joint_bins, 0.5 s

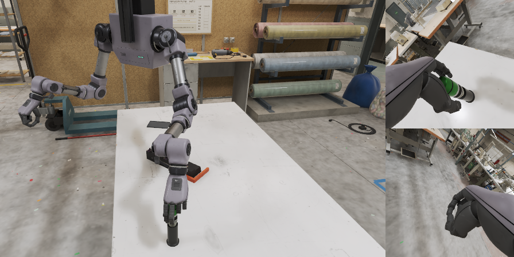R joints 5 13 111 12 -79 5, 500 -331 208, 0 0 -100, 100 0 0, 0, tips 16 41 108, 21 50 109, 5 44 70, -11 40 62, -27 38 56. L joints 27 31 59 21 -58 11, 561 579 150, -8 -3 -100, -90 -42 9, 62, tips 15 -8 124, 24 -85 125, 5 -86 125, -11 -40 66, -27 -38 59. Torso joints 563. Base. Camera 1134 997 831, -77 -46 -45, -52 85 2

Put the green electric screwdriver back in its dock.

128 128 128 128 128 128 1 128 128 128 128 128 128 128 128 128 128 128 128 128 128 128 127 144 169 138 89 139 165 128 128 128 128 128 128 128 128 128 128 128 128 128 128 128 128 128 128 128
